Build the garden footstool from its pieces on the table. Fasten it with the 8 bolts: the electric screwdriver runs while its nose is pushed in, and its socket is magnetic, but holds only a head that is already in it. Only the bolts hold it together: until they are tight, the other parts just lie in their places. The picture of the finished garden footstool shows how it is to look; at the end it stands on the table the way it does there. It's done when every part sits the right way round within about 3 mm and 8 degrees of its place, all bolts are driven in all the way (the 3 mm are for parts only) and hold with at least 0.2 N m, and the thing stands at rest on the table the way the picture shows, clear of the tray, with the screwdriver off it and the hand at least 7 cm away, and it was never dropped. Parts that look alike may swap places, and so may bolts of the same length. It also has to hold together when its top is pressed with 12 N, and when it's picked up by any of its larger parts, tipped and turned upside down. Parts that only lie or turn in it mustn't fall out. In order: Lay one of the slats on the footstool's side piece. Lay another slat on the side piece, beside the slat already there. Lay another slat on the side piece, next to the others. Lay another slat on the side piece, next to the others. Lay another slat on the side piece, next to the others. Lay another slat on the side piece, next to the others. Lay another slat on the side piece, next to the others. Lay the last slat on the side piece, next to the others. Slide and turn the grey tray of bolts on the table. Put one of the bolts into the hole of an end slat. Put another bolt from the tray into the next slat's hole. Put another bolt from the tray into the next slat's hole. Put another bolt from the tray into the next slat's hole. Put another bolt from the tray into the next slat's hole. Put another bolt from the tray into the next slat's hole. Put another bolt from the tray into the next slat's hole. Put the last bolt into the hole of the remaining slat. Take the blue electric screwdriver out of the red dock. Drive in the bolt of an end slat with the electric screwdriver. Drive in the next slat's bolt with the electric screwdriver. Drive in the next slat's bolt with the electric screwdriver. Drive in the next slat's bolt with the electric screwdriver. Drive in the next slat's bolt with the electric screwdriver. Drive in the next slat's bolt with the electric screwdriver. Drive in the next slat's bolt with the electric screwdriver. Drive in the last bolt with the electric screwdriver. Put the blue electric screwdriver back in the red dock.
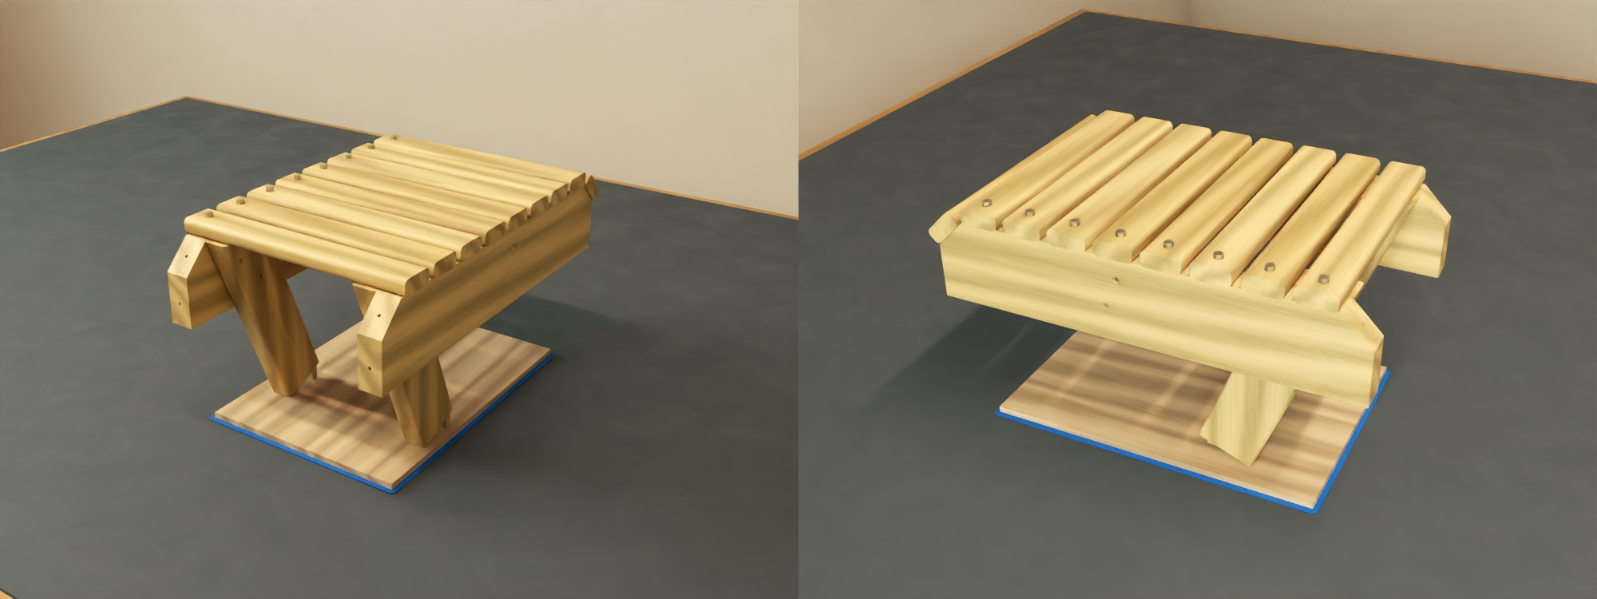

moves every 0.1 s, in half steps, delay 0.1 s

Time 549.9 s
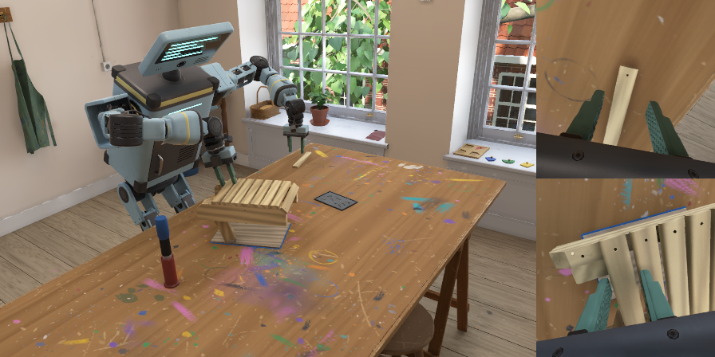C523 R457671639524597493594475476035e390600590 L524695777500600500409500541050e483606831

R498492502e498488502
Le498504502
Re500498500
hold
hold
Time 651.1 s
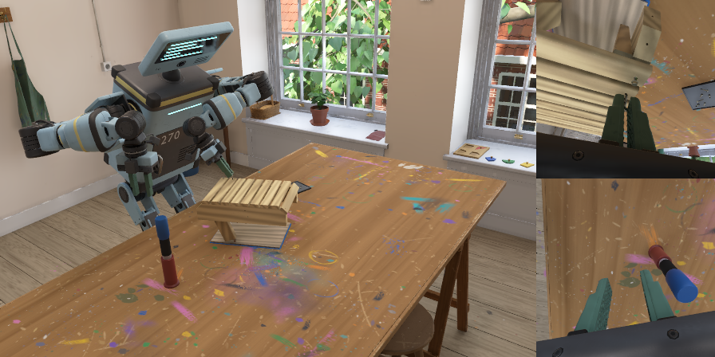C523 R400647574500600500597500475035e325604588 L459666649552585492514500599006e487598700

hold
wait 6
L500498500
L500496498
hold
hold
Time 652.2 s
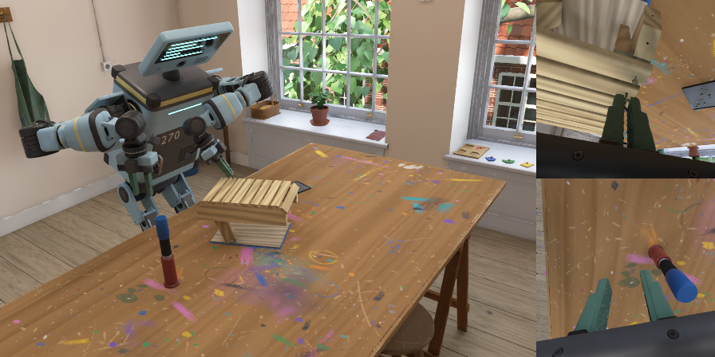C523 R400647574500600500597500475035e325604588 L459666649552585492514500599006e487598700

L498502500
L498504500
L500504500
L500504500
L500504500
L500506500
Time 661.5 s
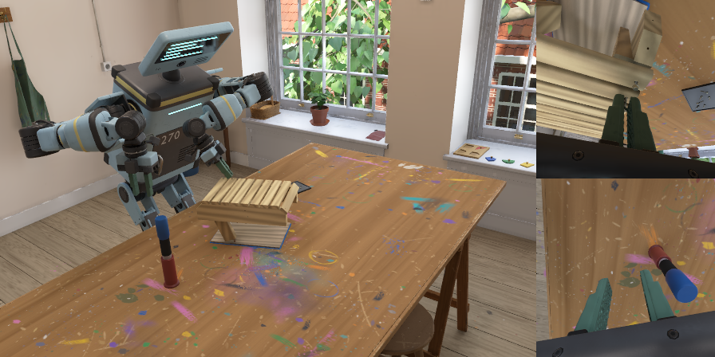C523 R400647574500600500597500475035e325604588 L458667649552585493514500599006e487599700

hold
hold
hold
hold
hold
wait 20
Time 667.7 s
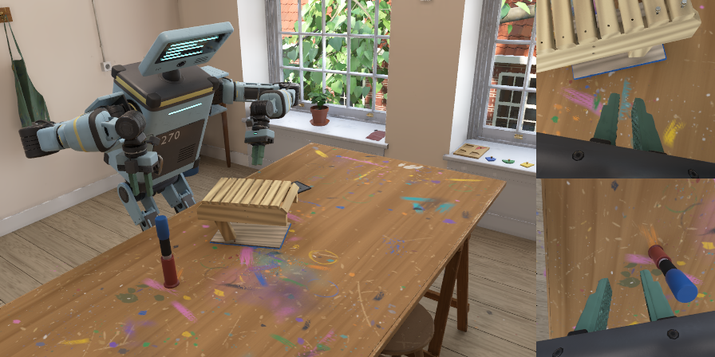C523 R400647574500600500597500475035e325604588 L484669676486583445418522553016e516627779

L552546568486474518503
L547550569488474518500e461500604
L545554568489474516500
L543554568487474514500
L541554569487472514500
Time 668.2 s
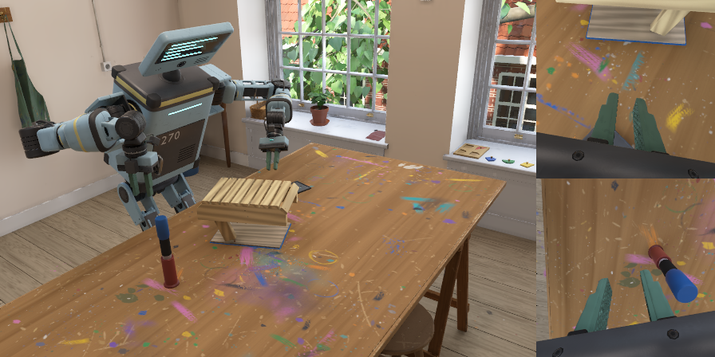C523 R400647574500600500597500475035e325604588 L497683695489573432405513529019e505628807

L536558566487472516500
L527558557487472514500
L519560549487474512500
L509554536490478510500
L505546524493482507500
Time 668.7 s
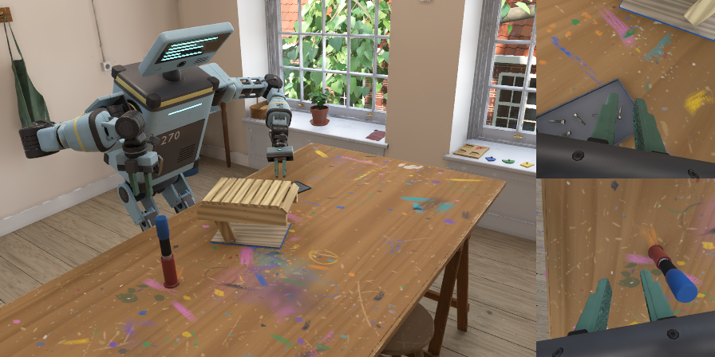C523 R400647574500600500597500475035e325604588 L504699710499564423400503503019e496626818

L500534510495490505500
L498522500
L499512496
L500504498500498500500
hold
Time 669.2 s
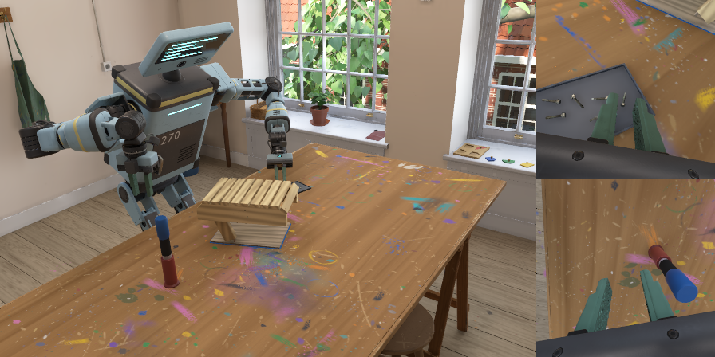C523 R400647574500600500597500475035e325604588 L504705711502562421400500498019e496629818

L500500500500500500500
hold
hold
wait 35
L500500500500500500494
L498504498500502500500
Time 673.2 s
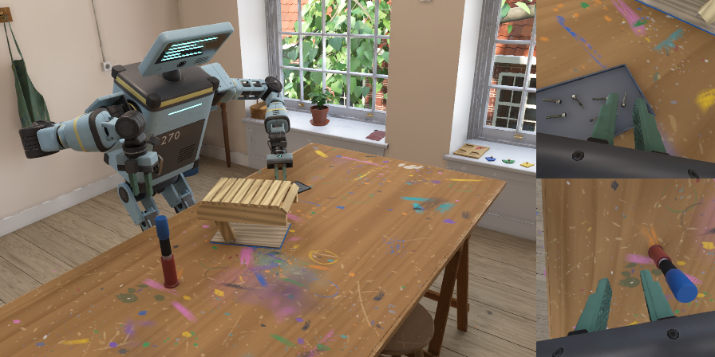C523 R400647574500600500597500475035e325604588 L504705711502562421400500498013e496629818

L499508494500504500500
L500514488500506500500
L499518484500508500500
L499520485500508500500e522498472
L500518490500508500500
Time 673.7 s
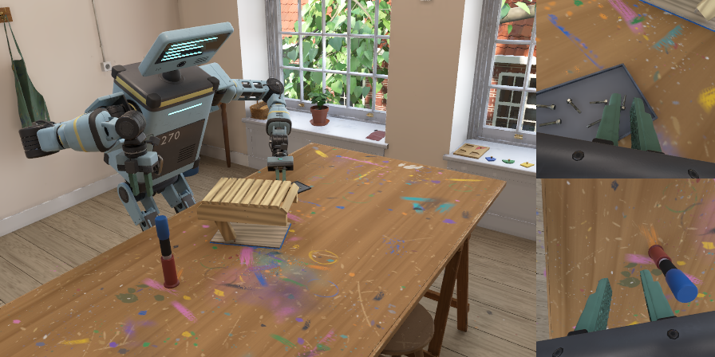C523 R400647574500600500597500475035e325604588 L503709707497562421400500504013e500630813

L501512494
L498512500
L500508502
L500504500
L500504500
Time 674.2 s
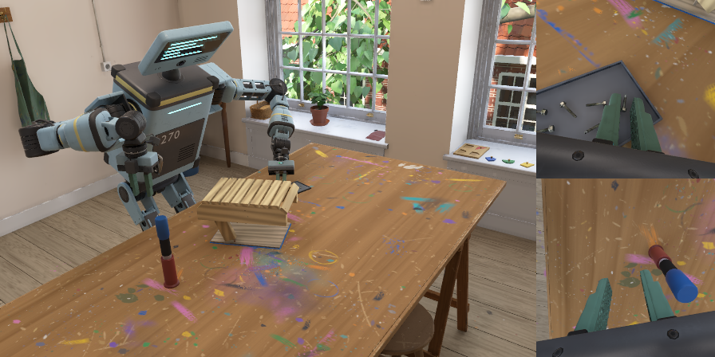C523 R400647574500600500597500475035e325604588 L504711707496561421400500506013e502630810

L502504500502500500487
hold
hold
hold
hold
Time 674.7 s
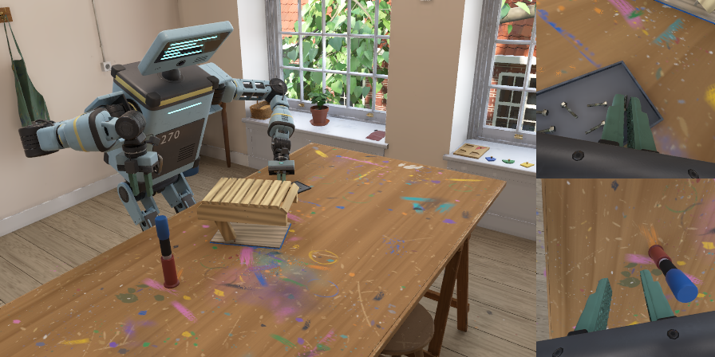C523 R400647574500600500597500475035e325604588 L504711707496562421400500506006e502630810

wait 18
L498498500
L498490500
L500478500502500502500
L498472500505498507500
L495464495510496512500
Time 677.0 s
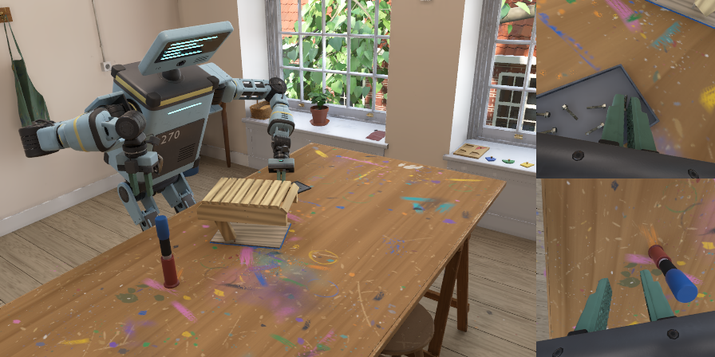C523 R400647574500600500597500475035e325604588 L503706707494564424400496505006e501628812

L491458492515494517500
L491456486520494520500
L487454481522492523500
L485452474524490523500
L482452470526490524500
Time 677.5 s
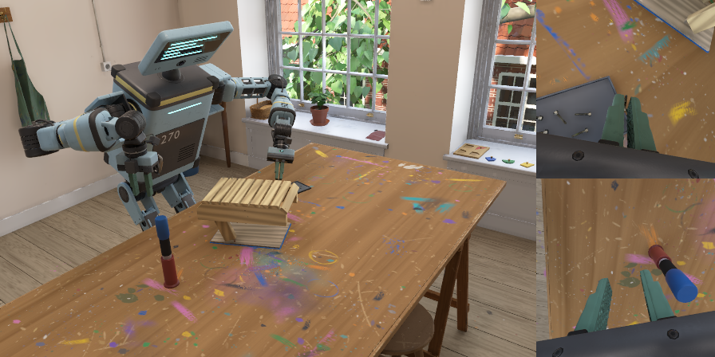C523 R400647574500600500597500475035e325604588 L500693701485576437403476494006e504625809

L479452463526490524500
L476450458524490521500
L475448454525490519500
L471446449527490520500
L469448443527488520500
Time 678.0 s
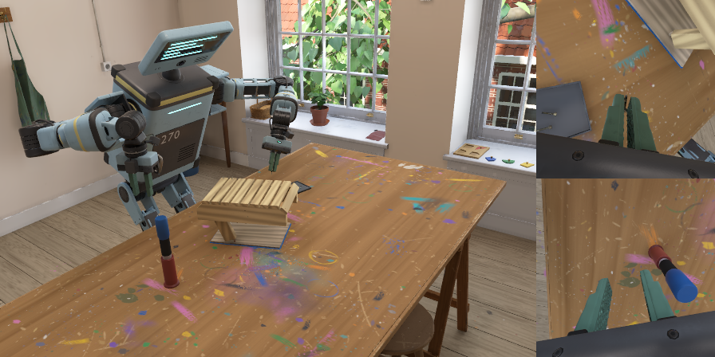C523 R400647574500600500597500475035e325604588 L494680691475585453410462478006e513623792

L468450438527488518500
L466452438529488516500e526470393
L465452440530488514500
L465454440530490512500
L466456438530490512500
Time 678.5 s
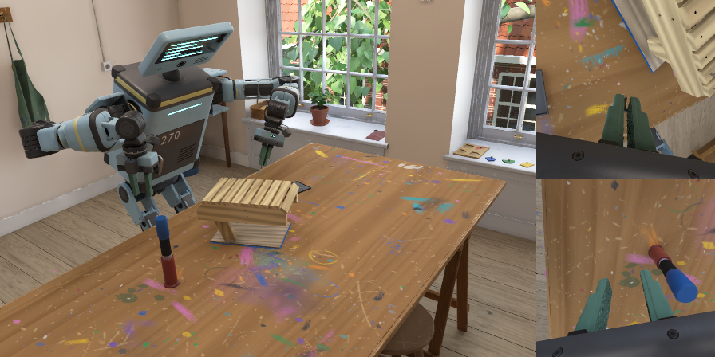C523 R400647574500600500597500475035e325604588 L484666674467591475420458457006e518615763

L464462438531488510500
L465468440529488510500
L467470442529488508500
L468474445531488506500
L471482449532490504500
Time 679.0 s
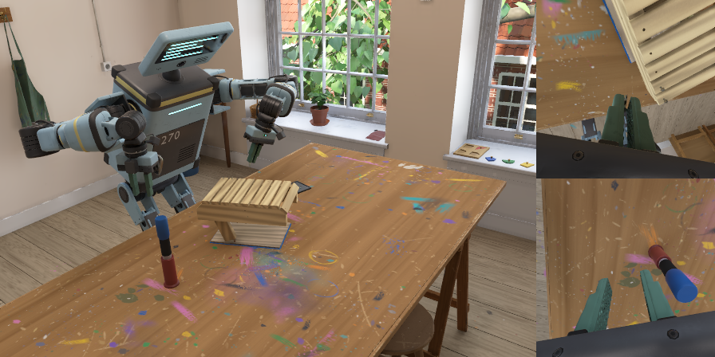C523 R400647574500600500597500475035e325604588 L475657657460592498429468437006e513609734

L475490454532490502500
L479498461533490500500
L482508470533492500500
L486518479531492498500
L491526486527494497500
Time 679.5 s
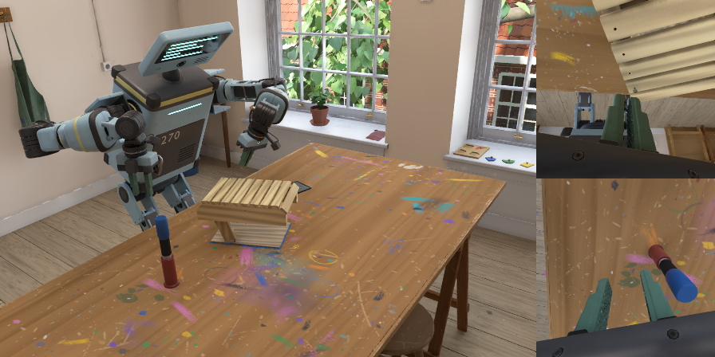C523 R400647574500600500597500475035e325604588 L469657647458588523436489424006e500608711

L495528493521496498500
L496528497515496497500
L498522500509498498500
L500514500
L500508500
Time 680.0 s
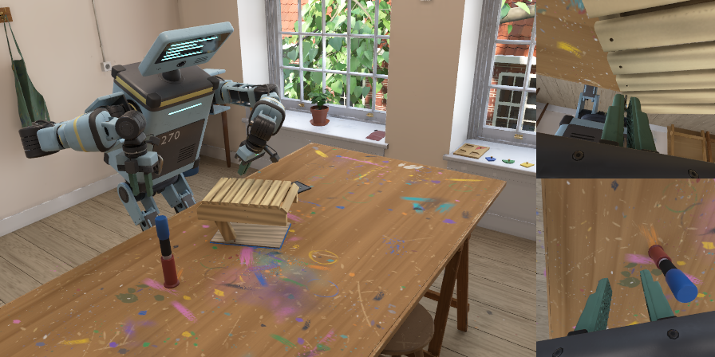C523 R400647574500600500597500475035e325604588 L468664646459585533438500422006e494612705

hold
hold
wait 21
L500502500
L502504500
L502506500
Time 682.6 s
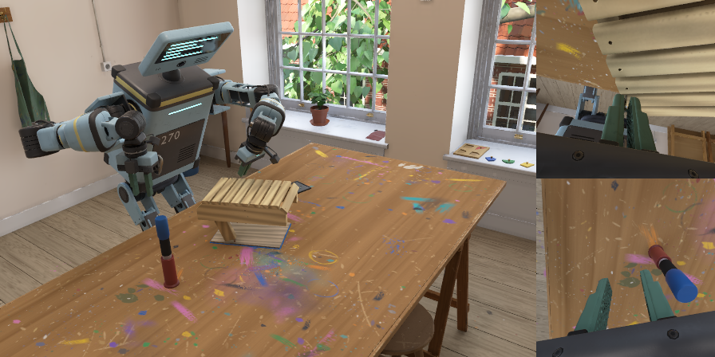C523 R400647574500600500597500475035e325604588 L468664646459585533438500422006e495612705

L502508500
L500508500
L500506498
L500506498
L500506500
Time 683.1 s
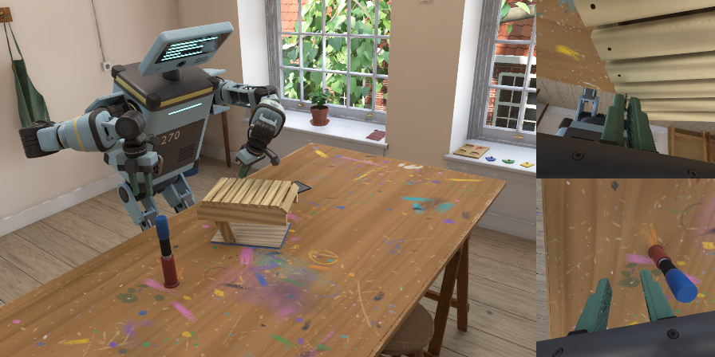C523 R400647574500600500597500475035e325604588 L469666646459585533438500422006e494613705

L500504500
hold
L500504500
L500504500
hold
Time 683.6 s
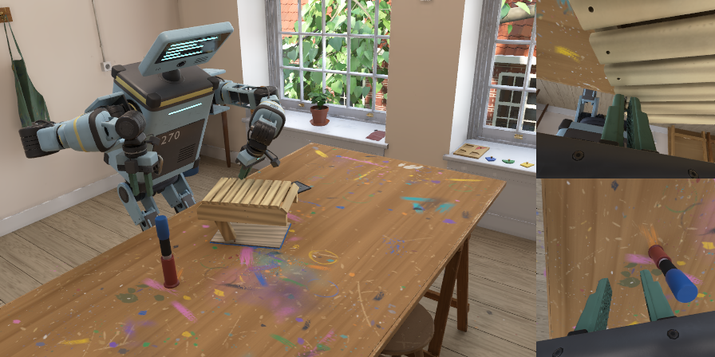C523 R400647574500600500597500475035e325604588 L469667646459585533438500422006e494614705

L500502500
L500504500
hold
hold
hold
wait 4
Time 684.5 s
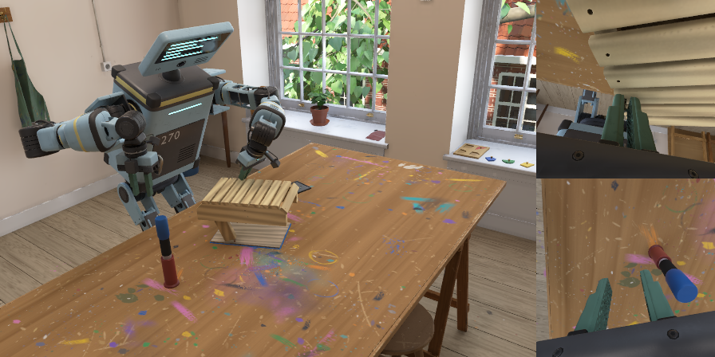C523 R400647574500600500597500475035e325604588 L469668646459585533438500422006e494614705

hold
hold
hold
hold
hold
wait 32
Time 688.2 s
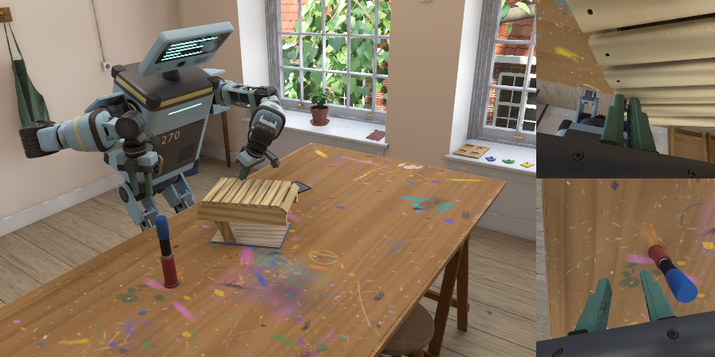C523 R400647574500600500597500475035e325604588 L469668646459585533438500422006e494614705

hold
hold
hold
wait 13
L500500500500500500514
L500500500500500500507
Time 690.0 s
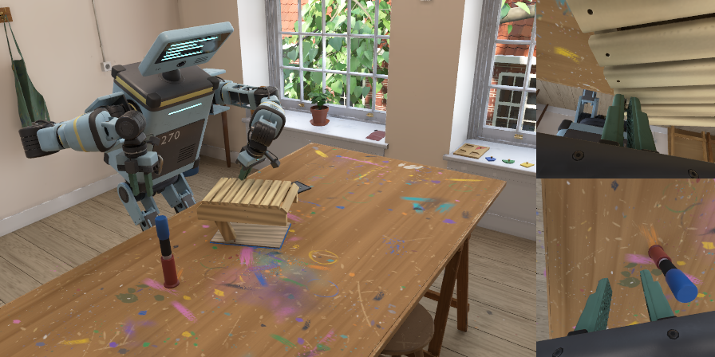C523 R400647574500600500597500475035e325604588 L469668646459585533438500422019e494614705

hold
hold
hold
L502496498
L503490496
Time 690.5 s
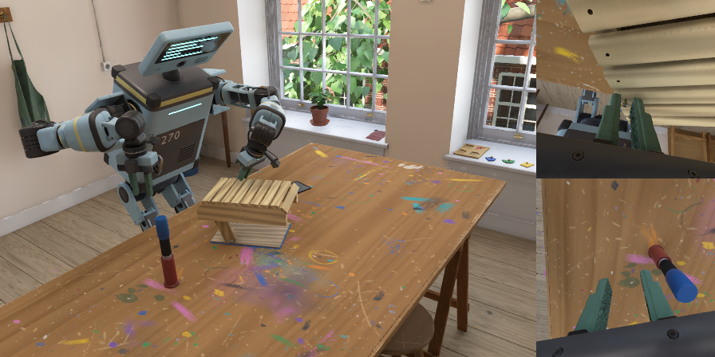C523 R400647574500600500597500475035e325604588 L469668646459585533438500422013e494614705

L509480494500498498500
L520474492499498496500
L535470491496496489500
L551468488495492483500
L567472493493488476500
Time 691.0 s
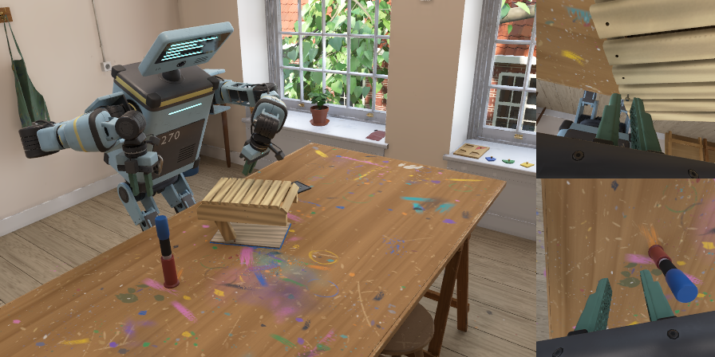C523 R400647574500600500597500475035e325604588 L477660643465589529441503419013e494608705

L577482501491488472504e518460524
Re500500500 L585492515490486469500
L586500530490486469500
L581506543488486469500
L573524553492486470500
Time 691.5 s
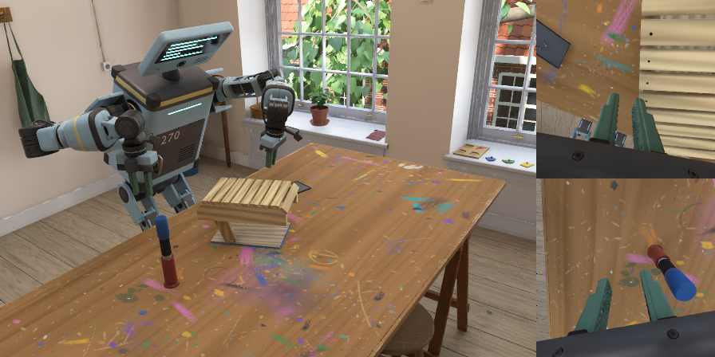C523 R400647574500600500597500475035e325604588 L501660651491598516456511411017e502599717

L568522559490486469500
L562530568490486469500
L557536573492488470500
L550540575491488472504
L545544579491486472500
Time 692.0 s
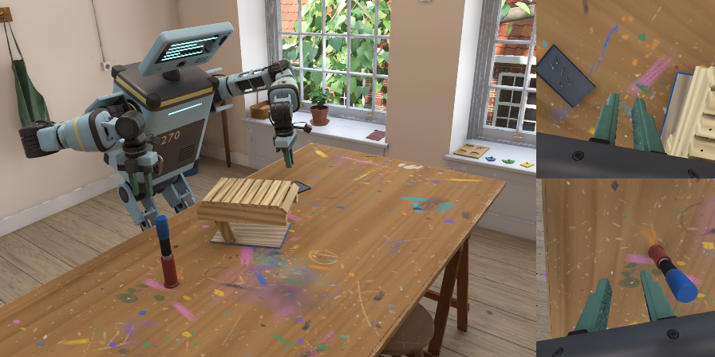C523 R400647574500600500597500475035e325604588 L515668668516598508469513406021e512595738

L543548582491486472500
L534550582491488472500
L529552581489488471500
L521554580490486469500
L515556578492486470503e510538553
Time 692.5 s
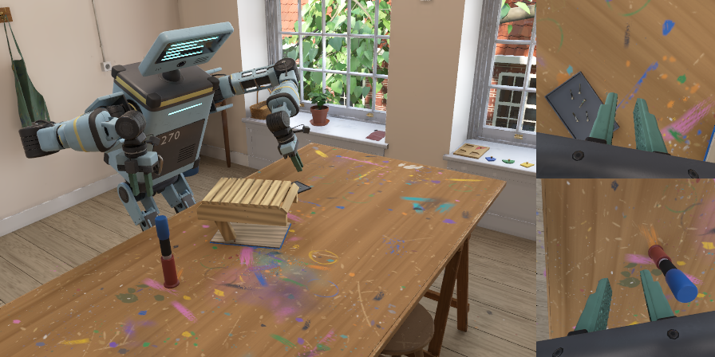C523 R400647574500600500597500475035e325604588 L525684693545589503486510401021e516599757

Re500500500 L507554575492486470500e511558549
L500556569490486469495
L490560561491486472500
L487542544491488472500e500560510
L487546536494490478500
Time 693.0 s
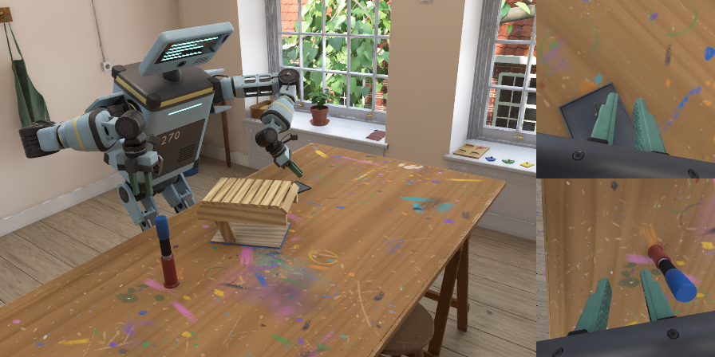C523 R400646574500600500597500475035e325604588 L523698709566575502500503400019e518615766

L493540523495492485500
L498530512498496491500
L502516502
L502508500500500498500
hold
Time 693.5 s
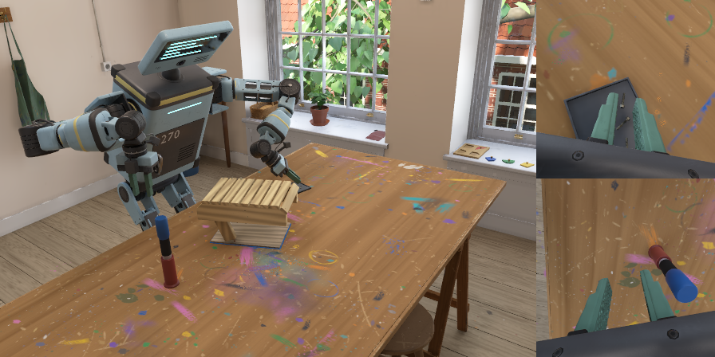C523 R400647574500600500597500475035e325603588 L523704712571571503503501400019e518622765

hold
hold
hold
hold
hold
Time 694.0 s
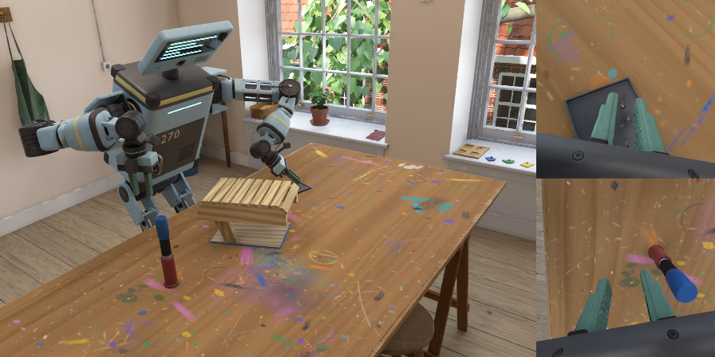C523 R400647574500600500597500475035e325603588 L523704712571571503503501400019e518622764

hold
hold
hold
hold
hold
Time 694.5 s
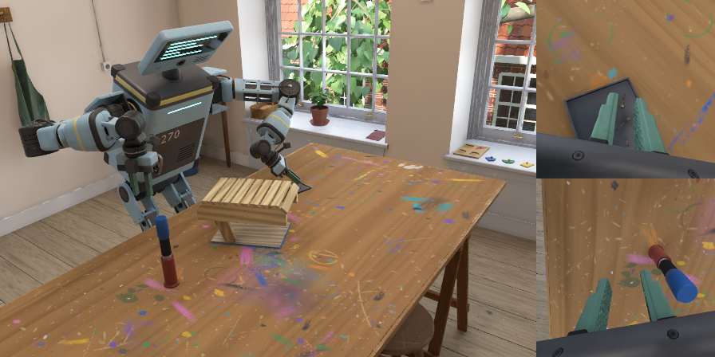C523 R400647574500600500597500475035e325603588 L523704712571571503503501400019e518622764

hold
hold
hold
hold
hold
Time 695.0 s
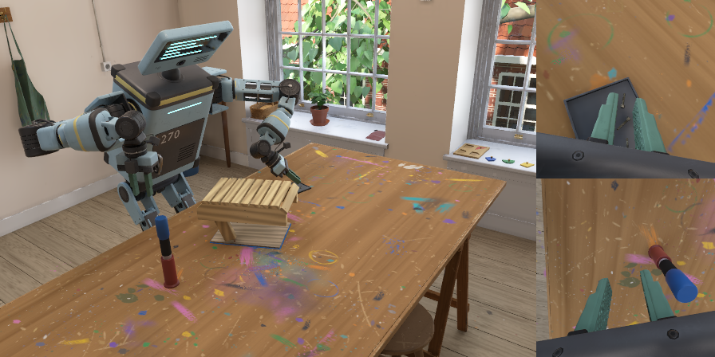C523 R400647574500600500597500475035e325604588 L523704712571571503503501400019e518622764

hold
hold
hold
hold
hold
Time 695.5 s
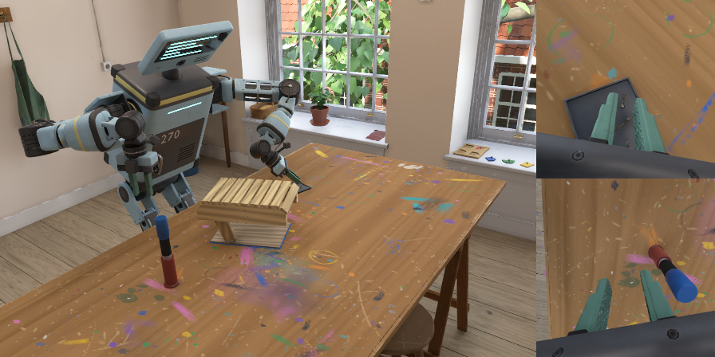C523 R400647574500600500597500475035e325604588 L523704712571571503503501400019e518622764

hold
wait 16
L500498500500500502500
L500494500499500504503
L500490500500498508500
L500490500499498514493
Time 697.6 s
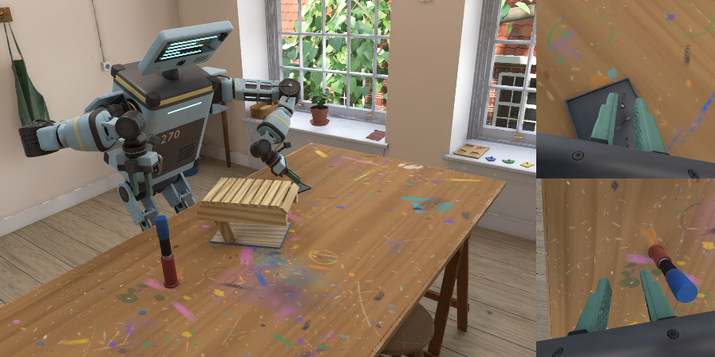C523 R400647574500600500597500475035e325604588 L523703712569572503503501400022e518621766

L502494500497498524500
L502498500498496530494
L504502501498496532500
L504504501497498534500
L506508501497498534500
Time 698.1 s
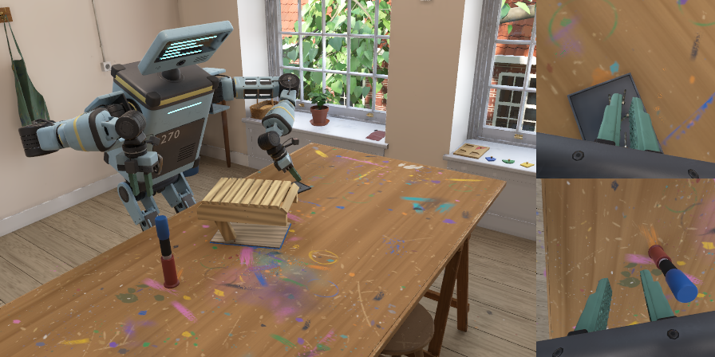C523 R400647574500600500597500475035e325604588 L523703712546589503506500400011e517616775

L506508499497496534496
L506510499497496534500
L506510499497496534495
L502512500497496534500
L500514498496498530500e502502500
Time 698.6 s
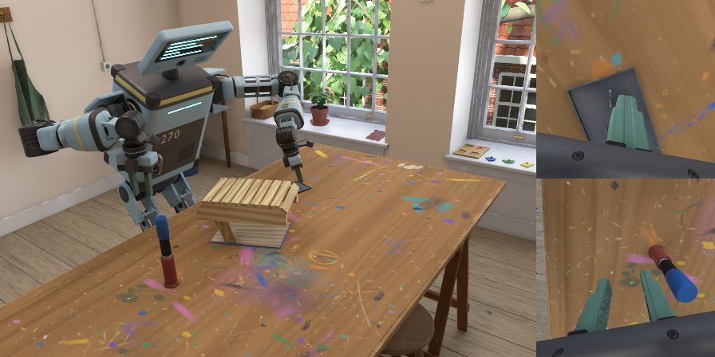C523 R400647574500600500597500475035e325604588 L525705712514599502510500401000e516616780

L500518500497498524500
L498516500498498518500
L500510498
L498512500501500504500
hold
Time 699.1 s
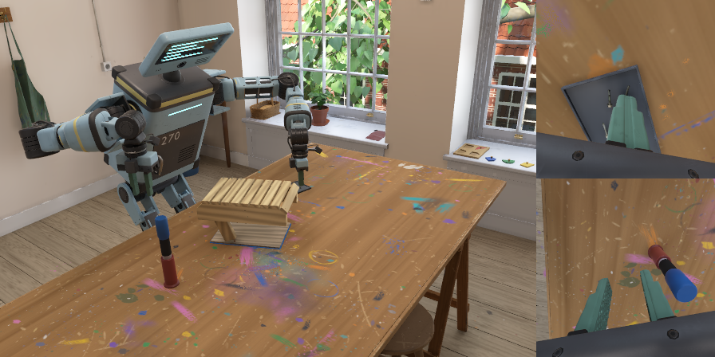C523 R400647574500600500597500475035e325605588 L525709711501600501511500401000e517618778

L500502500
hold
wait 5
L500502500
hold
L500504500
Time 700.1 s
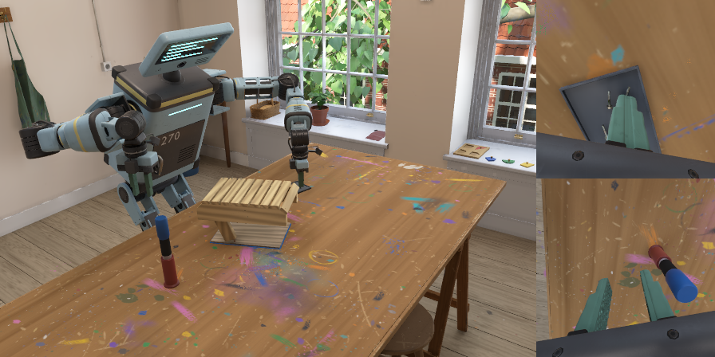C523 R400647574500600500597500475035e325605588 L525710711500600501511501401000e517618778

L502504500
L502504502
L500504500
L500506500
hold
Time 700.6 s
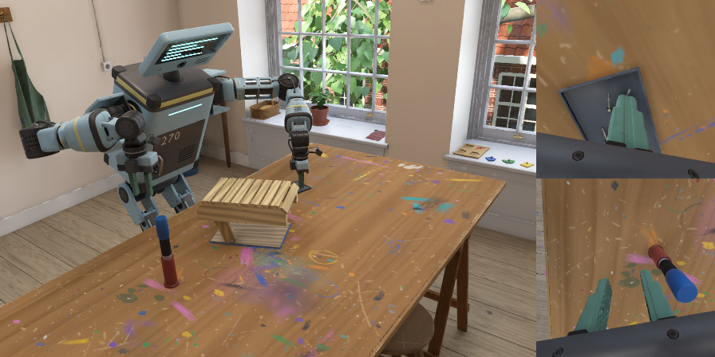C523 R400647574500600500597500475035e325605588 L525711712500600501511501401000e517619778

L500500500
hold
hold
hold
hold
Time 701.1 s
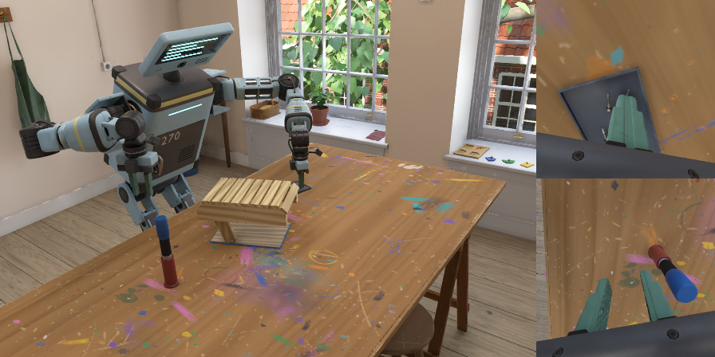C523 R400647574500600500597500475035e325605588 L525711711500600501511501401000e517619778

hold
hold
hold
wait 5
L498500502
L496500501
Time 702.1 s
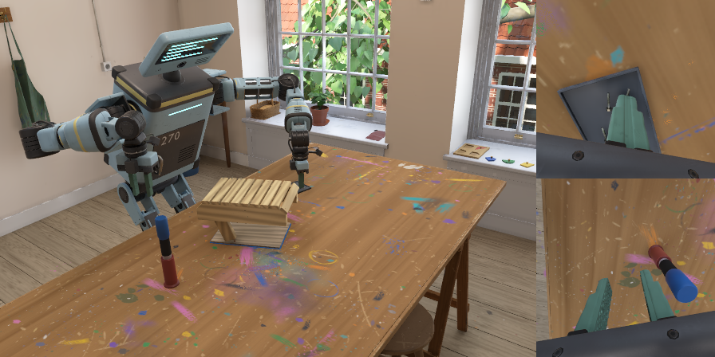C523 R400647574500600500597500475035e325605588 L525711712500600501511501401000e517619778

L494502501
L494502499
L492502498
L492502498
L492502500
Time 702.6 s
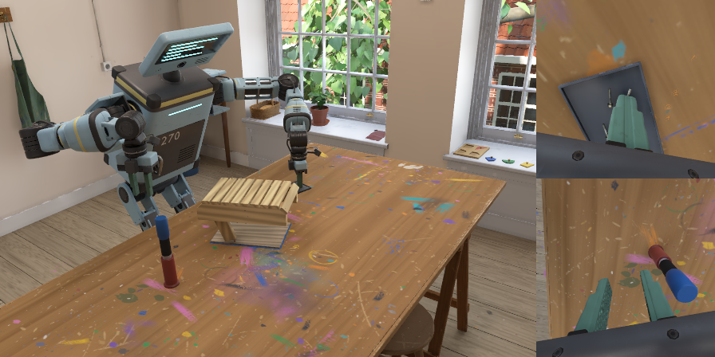C523 R400647574500600500597500475035e325605588 L523711711500600501511501401000e517619778

L492502500
L492502500
L492498500
L494494499500500500514
L498486498498500500507
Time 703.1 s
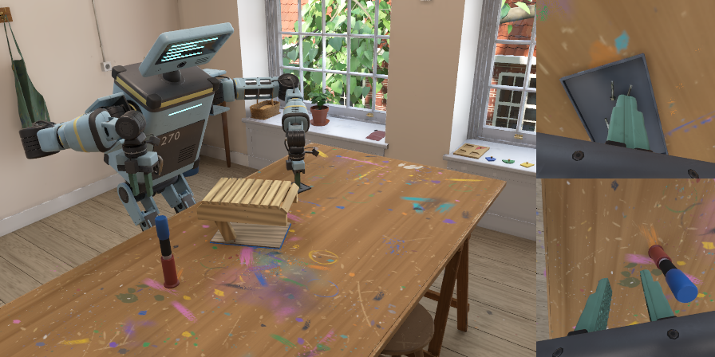C523 R400647574500600500597500475035e325605588 L521710711500600501511501401005e517619779

L500480500500500500521
L502474500
L502470500500500500516
L500474500
L500482500
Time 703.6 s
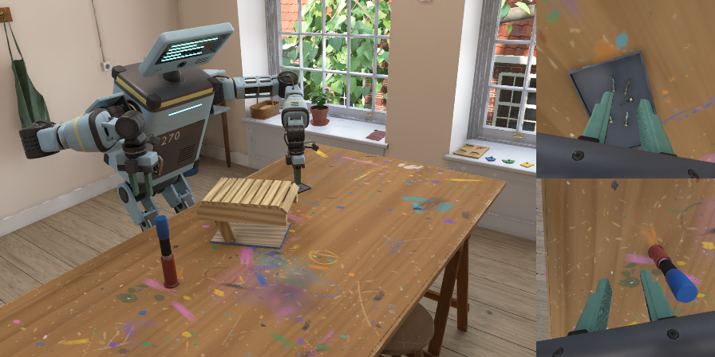C523 R400647574500600500597500475035e325605588 L521703711500600501511501401030e516616781

L500490500
hold
hold
hold
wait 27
L496496497501500496500
